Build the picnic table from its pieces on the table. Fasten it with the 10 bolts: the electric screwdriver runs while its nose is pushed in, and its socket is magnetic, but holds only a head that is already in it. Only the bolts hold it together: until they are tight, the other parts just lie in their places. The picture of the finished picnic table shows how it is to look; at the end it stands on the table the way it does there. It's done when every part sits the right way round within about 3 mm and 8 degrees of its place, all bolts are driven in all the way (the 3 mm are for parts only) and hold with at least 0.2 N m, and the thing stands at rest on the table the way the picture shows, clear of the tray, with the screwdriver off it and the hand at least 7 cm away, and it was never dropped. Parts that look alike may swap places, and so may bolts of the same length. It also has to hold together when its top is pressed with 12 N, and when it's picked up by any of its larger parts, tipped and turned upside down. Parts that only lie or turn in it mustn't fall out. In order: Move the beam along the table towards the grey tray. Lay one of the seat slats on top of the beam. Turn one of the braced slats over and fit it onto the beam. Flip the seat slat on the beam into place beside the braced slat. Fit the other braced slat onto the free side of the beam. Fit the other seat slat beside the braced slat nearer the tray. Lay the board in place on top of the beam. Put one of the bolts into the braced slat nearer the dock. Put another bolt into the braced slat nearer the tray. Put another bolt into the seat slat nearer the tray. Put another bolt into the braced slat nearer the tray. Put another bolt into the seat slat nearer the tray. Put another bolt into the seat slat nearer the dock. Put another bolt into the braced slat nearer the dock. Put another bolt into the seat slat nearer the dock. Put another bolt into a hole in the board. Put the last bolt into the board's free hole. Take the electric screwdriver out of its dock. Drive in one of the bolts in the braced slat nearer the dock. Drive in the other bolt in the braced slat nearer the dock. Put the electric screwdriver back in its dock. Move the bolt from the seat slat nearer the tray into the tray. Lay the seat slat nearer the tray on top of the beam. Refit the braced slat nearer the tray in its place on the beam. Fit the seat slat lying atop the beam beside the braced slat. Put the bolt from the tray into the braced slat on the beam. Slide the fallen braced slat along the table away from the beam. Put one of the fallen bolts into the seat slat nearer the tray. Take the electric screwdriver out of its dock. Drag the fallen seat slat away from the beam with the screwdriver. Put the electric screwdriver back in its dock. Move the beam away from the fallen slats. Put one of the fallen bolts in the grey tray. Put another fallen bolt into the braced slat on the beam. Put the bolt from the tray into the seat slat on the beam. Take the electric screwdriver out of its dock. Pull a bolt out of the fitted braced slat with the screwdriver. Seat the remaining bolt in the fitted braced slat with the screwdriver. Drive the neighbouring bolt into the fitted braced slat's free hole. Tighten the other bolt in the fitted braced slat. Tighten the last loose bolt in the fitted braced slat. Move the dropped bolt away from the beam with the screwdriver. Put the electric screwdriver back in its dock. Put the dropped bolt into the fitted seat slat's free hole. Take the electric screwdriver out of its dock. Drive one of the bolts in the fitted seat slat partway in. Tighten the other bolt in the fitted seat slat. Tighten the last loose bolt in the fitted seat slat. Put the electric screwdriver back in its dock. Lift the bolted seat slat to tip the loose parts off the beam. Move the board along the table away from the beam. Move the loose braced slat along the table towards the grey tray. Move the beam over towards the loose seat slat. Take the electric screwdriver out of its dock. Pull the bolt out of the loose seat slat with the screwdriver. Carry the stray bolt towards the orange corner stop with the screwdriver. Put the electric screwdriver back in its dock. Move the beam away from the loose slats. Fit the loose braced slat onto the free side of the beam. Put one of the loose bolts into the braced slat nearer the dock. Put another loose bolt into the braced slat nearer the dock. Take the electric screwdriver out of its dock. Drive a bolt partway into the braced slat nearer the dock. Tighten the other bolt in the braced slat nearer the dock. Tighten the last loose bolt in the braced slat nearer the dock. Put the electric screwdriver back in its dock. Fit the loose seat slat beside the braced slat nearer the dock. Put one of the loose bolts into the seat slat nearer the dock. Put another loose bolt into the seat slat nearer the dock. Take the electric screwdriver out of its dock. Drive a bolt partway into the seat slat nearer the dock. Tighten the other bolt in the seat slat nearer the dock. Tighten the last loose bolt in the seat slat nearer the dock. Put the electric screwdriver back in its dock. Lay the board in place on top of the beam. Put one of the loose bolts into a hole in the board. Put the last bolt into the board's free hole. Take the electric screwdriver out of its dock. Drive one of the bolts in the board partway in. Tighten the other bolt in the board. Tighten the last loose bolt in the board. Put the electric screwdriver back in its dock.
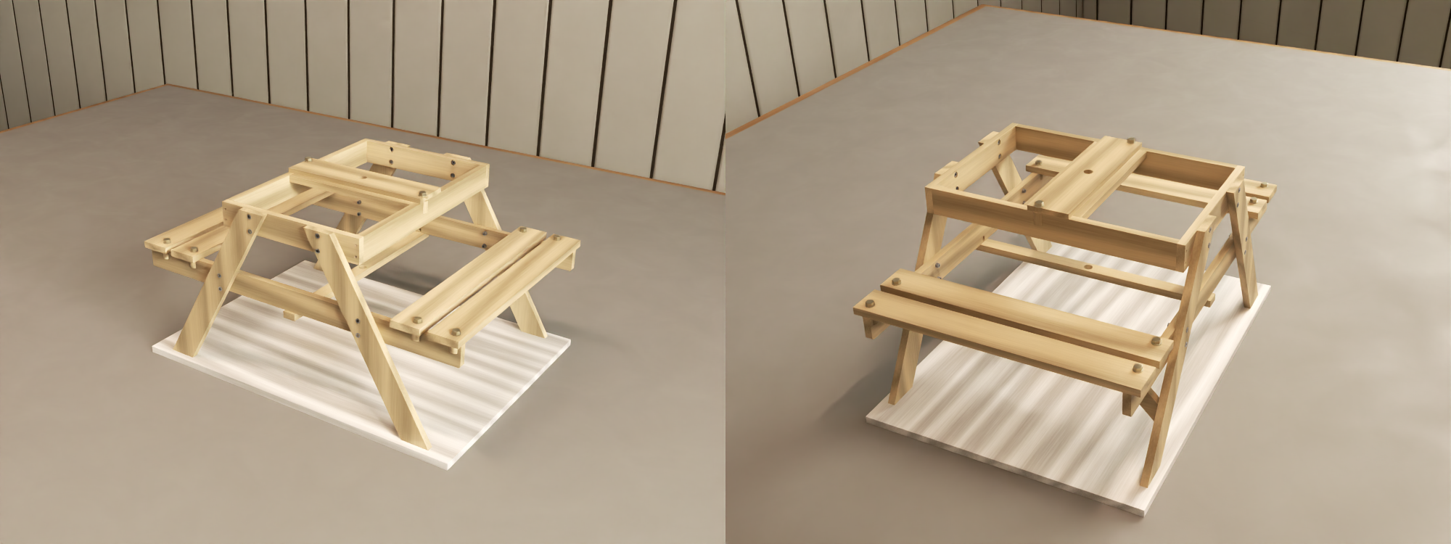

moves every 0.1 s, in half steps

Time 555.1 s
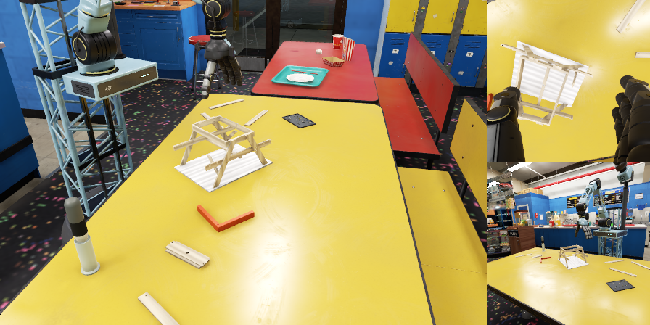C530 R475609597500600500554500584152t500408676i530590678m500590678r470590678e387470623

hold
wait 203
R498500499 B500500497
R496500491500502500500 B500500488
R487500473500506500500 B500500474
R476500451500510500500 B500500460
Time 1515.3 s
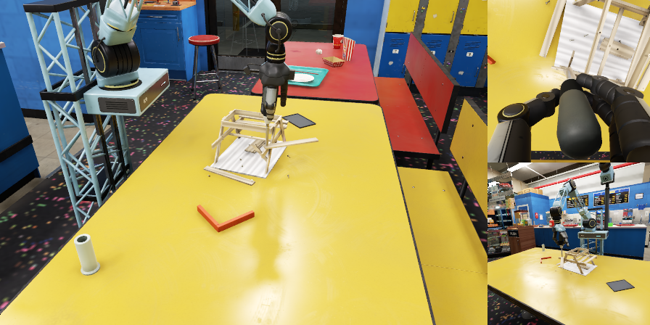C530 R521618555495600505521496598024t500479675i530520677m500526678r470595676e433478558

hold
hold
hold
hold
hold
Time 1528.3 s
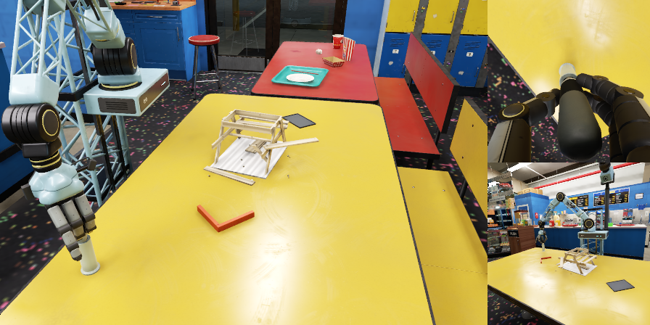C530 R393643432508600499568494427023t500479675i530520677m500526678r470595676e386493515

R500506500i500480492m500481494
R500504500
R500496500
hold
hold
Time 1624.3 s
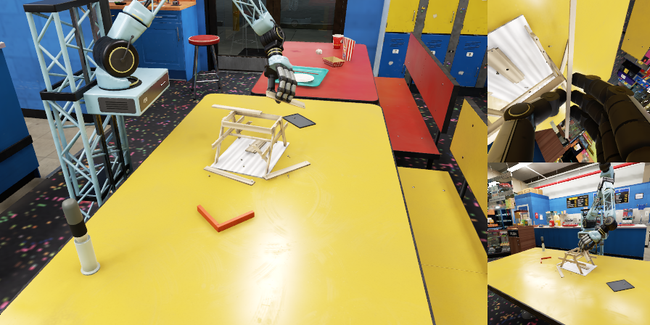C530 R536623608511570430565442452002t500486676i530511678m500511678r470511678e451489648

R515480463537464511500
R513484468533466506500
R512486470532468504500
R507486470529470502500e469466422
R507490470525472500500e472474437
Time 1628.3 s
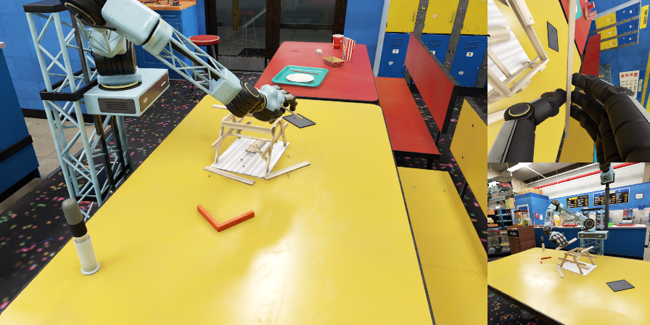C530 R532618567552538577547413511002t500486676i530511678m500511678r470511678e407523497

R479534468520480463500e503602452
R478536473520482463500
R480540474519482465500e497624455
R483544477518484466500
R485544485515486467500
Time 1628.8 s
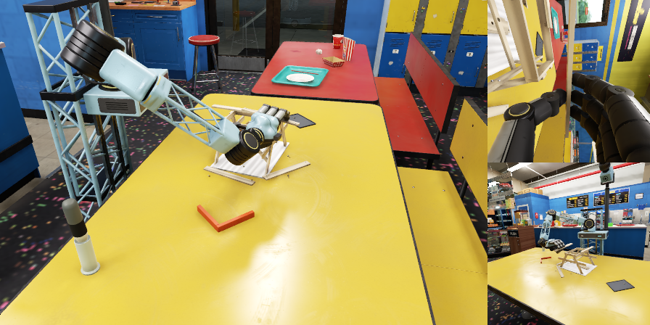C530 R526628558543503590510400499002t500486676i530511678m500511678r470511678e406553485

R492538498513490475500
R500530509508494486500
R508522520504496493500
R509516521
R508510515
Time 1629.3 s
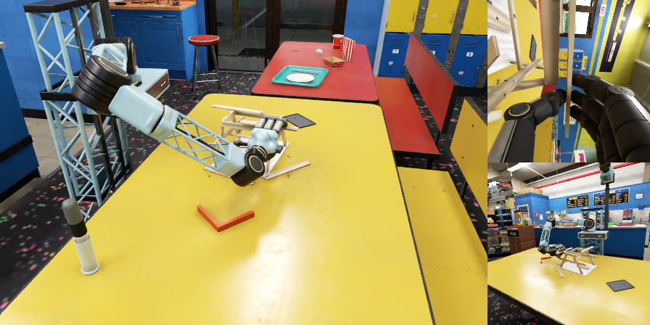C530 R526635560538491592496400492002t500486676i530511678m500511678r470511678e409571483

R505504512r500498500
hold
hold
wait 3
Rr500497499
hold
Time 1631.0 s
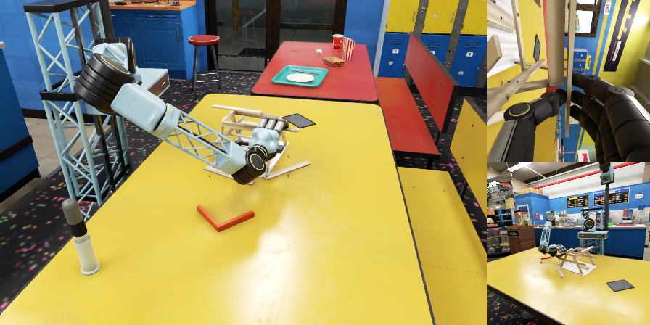C530 R527637561539496592499400495002t500486676i530510678m500511678r470511679e410569483

R500508500491500504500
R500506500
R500502500499500502500
hold
hold
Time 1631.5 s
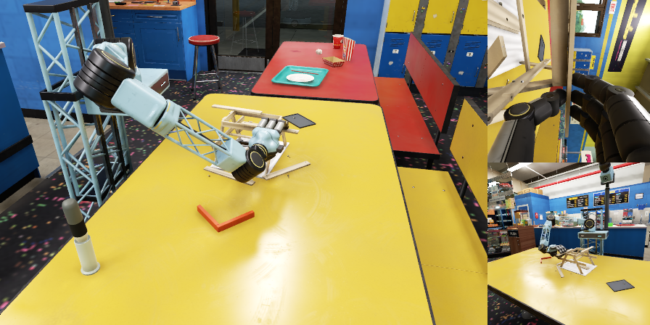C530 R527638561539499592501400498002t500486676i530511678m500511678r470511679e411566484

hold
Rt500503499i500499499m500499499r500498499
Rt500501500i500499500m500499500r500499500
Rt500499500i500501500m500501500r500501500
hold
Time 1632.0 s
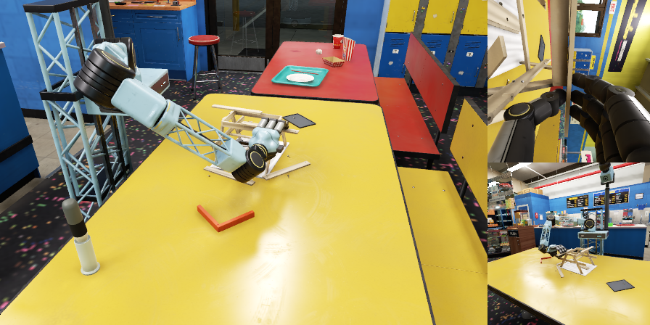C530 R527638561539499592501400498004t500485676i530511678m500512678r470512679e411566484

Rt500499500i500501500m500501500r500502500
Rt500499500i500502500m500502500
Rt500495500i500504500m500504500r500504500
Rt500493500i500508500m500507500r500508500
Rt500495500r500507500
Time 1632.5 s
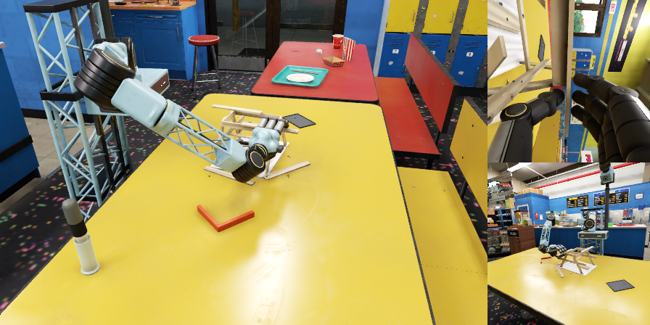C530 R527638561539499592501400498014t500480676i530517678m500517678r470517679e411566484

Ri500504500
hold
Rr500500499
R498500499e504494502
R497500494
R494500486
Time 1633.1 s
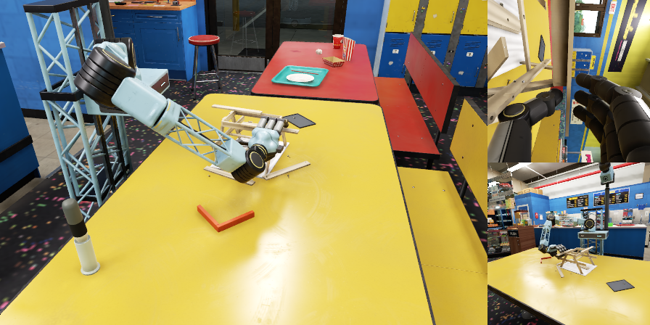C530 R527638561539499592501400498018t500478676i530519678m500519679r470520678e411565484

R488500471
R483496464
R482488461
R484476462
R485462465
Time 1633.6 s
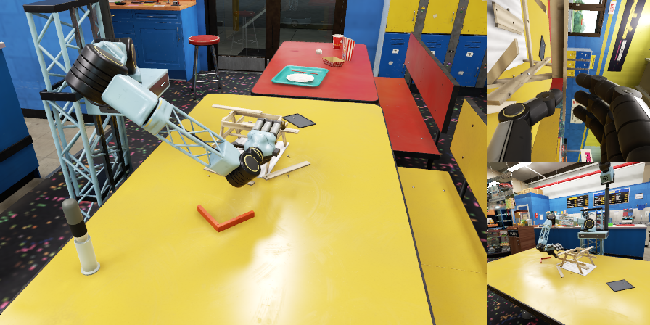C530 R523635551539499592501400498018t500478676i530519678m500519678r470520678e406563483

R488458471
R492466480
R497478489
R498490495
hold
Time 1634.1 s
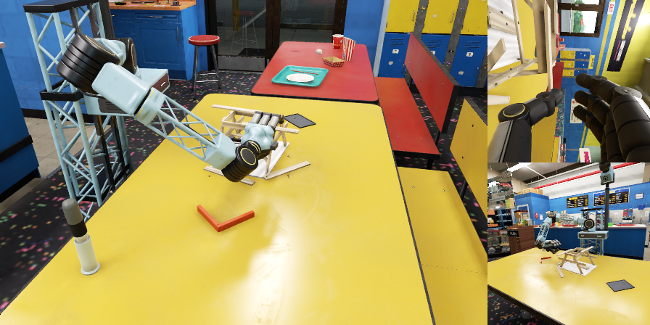C530 R521628546539499592501400499018t500478676i530519678m500519679r470520678e403557484

hold
R500500500
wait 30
Rt500497501i500504501m500503501r500504502
Rt500482506i500525505m500518505r500528506
Rt500456507i500559503m500543506r500564502
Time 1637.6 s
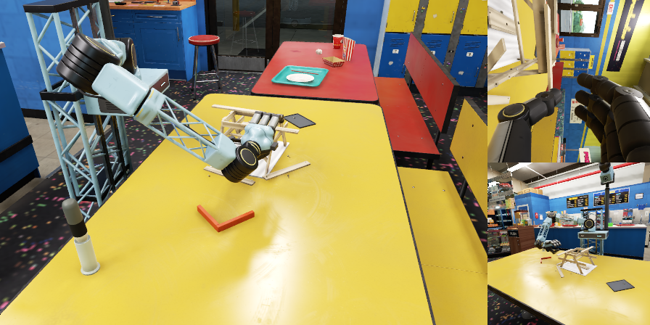C530 R521628546539499592501400498026t500475678i530526680m500524680r470527681e403557483

Rt500438500i500586487m500560500r500590483
Rt500445494i500580473m500552494r500575475
Rm500533493
Rt500484495r500517487
Rt500492497i500508494r500507494
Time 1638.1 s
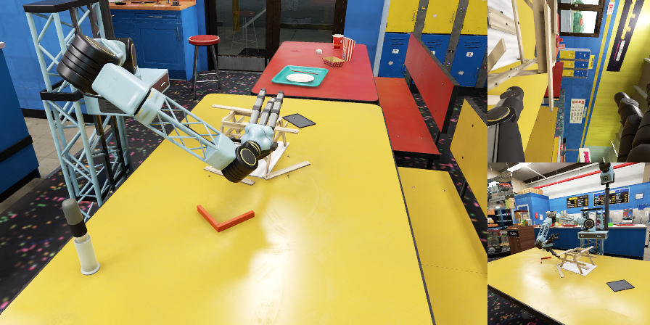C530 R521628546539499592501400498152t500412678i530620661m500588679r470620662e403557483

hold
Rt500498499
hold
hold
Rt500501500m500499500
R500498500497500501500t500504500m500495500
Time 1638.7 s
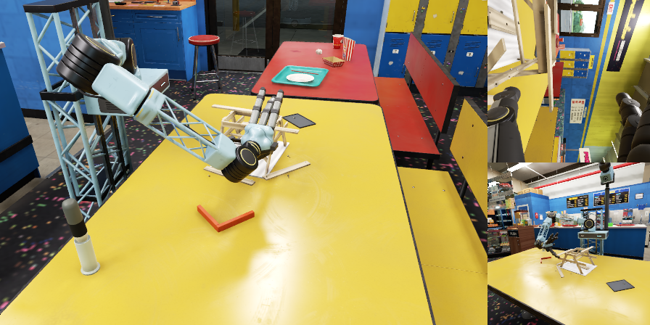C530 R521628546539499592501400498152t500409676i530625657m500590678r470625657e403557483

R499498502495500502500t500508500m500492500
R500498504488500505500t500510500m500490500
R501498507483500507500t500511499m500490499
R499496511479500509500t500509499m500490499e514430521
R500496513476500510500t500507500m500490500
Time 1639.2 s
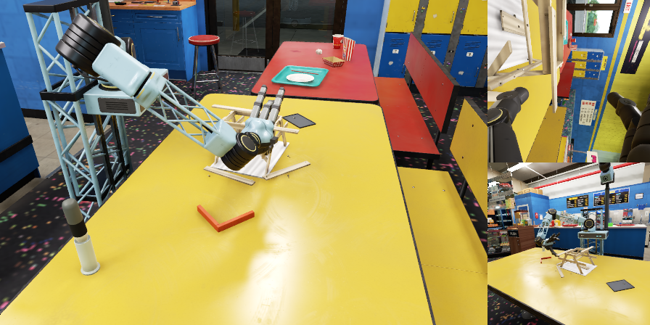C530 R521628548538512592506401510130t500422676i530625657m500575678r470625657e404547486

R500494513474500511500t500506500m500490500
R500496513474498511500t500506500m500489500
R500496513474498511500t500507500m500489500
R501496514474500511500t500508500m500489500
R502494513472500510500t500508500m500489500
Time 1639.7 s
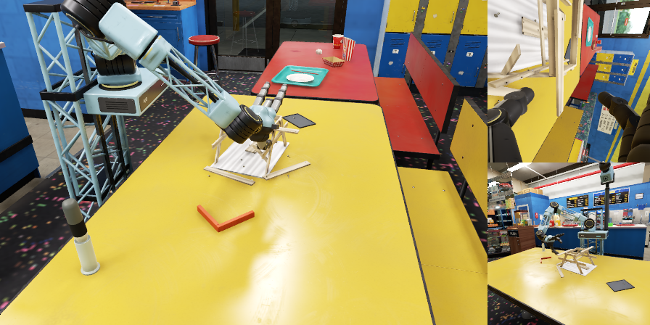C530 R521627551535539585516408535103t500432676i530625657m500558678r470625657e408526495

R501494512472500510500t500508500m500488500
R501496514474500511500t500509499m500488496
R500496516474498511500t500509500m500488491
R501494514474498511500t500509500m500489487
R500496516474500511500t500509500m500490486
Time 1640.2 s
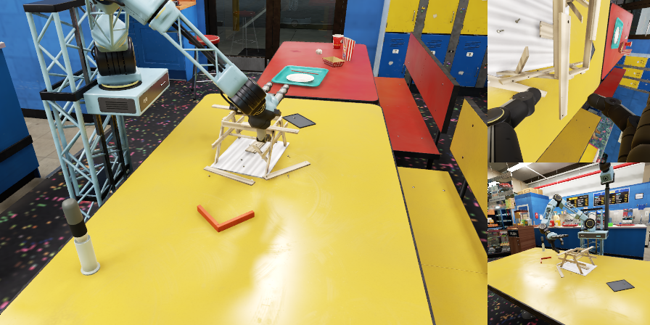C530 R521627555530562573524421557071t500443676i530625657m500538667r470625657e414508509

R500496516474500511500t500509499m500490490
R500496516474500511500t500510495m500490495
R500498516474500511500t500511490m500491499
R501496514474498511500t500511486m500495500
R500496513474498511500t500510486m500497500
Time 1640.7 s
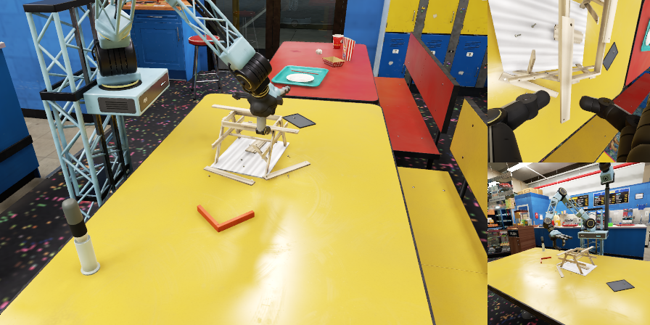C530 R521626558523580556531439573042t500460665i530625657m500526660r470625657e421493526

R499498515472500510500t500510491
R500498516472500510500t500508496m500499500
R501498514474500511500t500507499
R501498514474500511500t500506500
R500498516473498513500t500501499i500499501m500495498r500499501
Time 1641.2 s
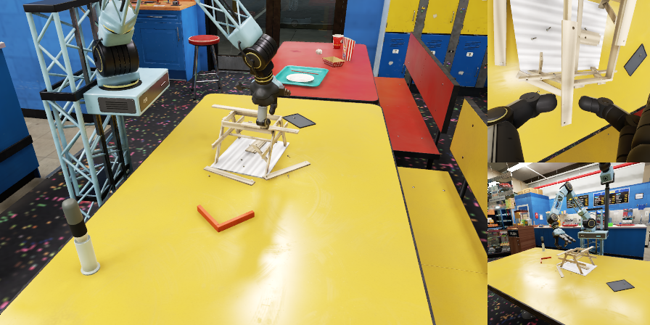C530 R521626562514592535536462585030t500471658i530625657m500525660r470625657e428482546

R502496517473498513500t500502498i500495504m500490496r500496504
R503498515472500510500t500503498i500491507m500488495r500491507
R502500513472500510500t500502501i500500499m500504502r500499500
R501500514474500511500i500505496r500504496
R502504513479500509500
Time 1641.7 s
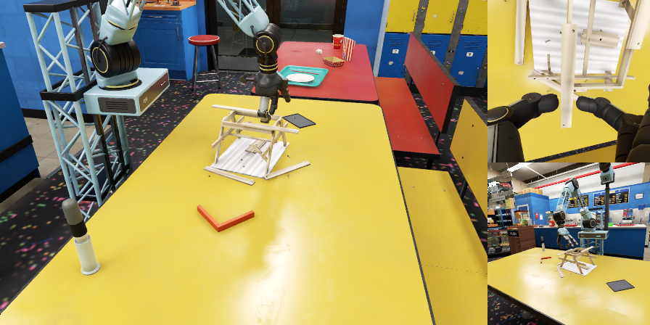C530 R521627565505599513538486591026t500473657i530624658m500522660r470622659e436476566

R502508510483500507500
R500512504486500504500
R500512504492498502500
R499508502
hold
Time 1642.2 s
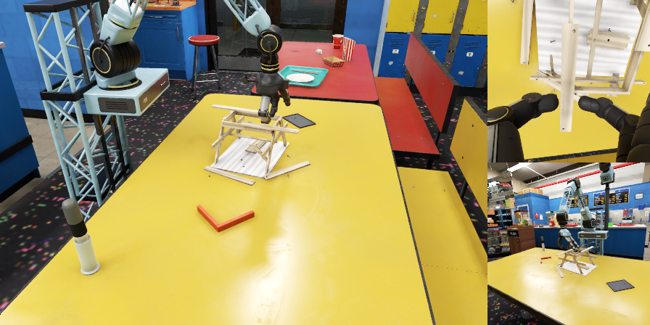C530 R521629566502600505538495593028t500473658i530625657m500524660r470624657e440477572

hold
R499500502
hold
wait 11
R500506500
R500518500
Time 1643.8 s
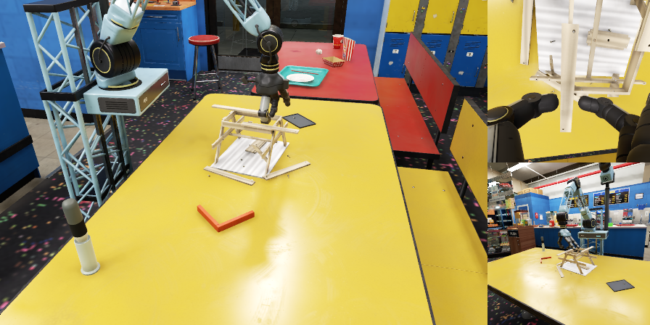C530 R521630566502600505538495592028t500473658i530625657m500524660r470624657e440477572

R500530500
R500536500
R500530500
R500520500
R500510500500500500500
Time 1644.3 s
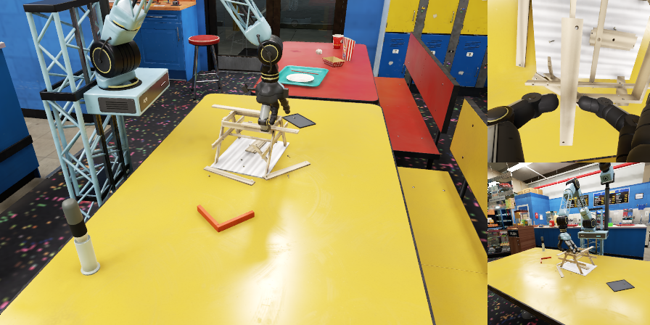C530 R521637566502600505538495592028t500473658i530625657m500524660r470624657e445480570

R499504502
hold
Rt500504500m500498500
Rt500507500m500495500
Rm500495500
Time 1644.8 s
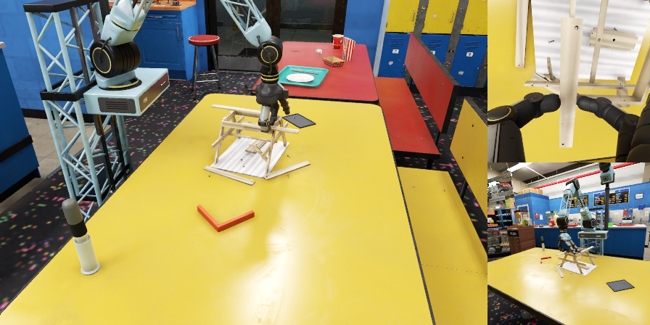C530 R521638566502600505538495592021t500477658i530625657m500522660r470624657e445480570

Rm500495500
Rt500498500m500495500
Rt500499499i500499501m500497498r500499501
Rt500501498i500495504m500495497r500495505
Ri500492507m500497497r500493506
